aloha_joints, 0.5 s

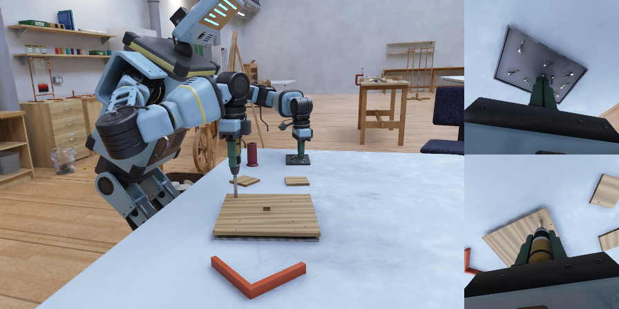R joints 84 64 -44 125 -96 108 -126, 413 -322 132, -1 0 -100, 1 100 0, 30. L joints 101 39 -80 95 75 -88 78, 534 208 15, 0 1 -100, -39 92 1, 2. Torso joints 359. Base. Camera 695 -1212 385, -30 92 -24, 95 30 -4
[1.755, 0.687, -1.402, 1.657, 1.302, -1.544, 1.356, 0.02, 1.458, 1.114, -0.776, 2.179, -1.681, 1.880, -2.191, 0.27, 0.359, 0.000, 0.000, 0.000]

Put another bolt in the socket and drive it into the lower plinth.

[1.756, 0.685, -1.403, 1.656, 1.302, -1.545, 1.356, 0.00, 1.452, 1.114, -0.781, 2.174, -1.682, 1.877, -2.195, 0.00, 0.359, 0.000, 0.000, 0.000]
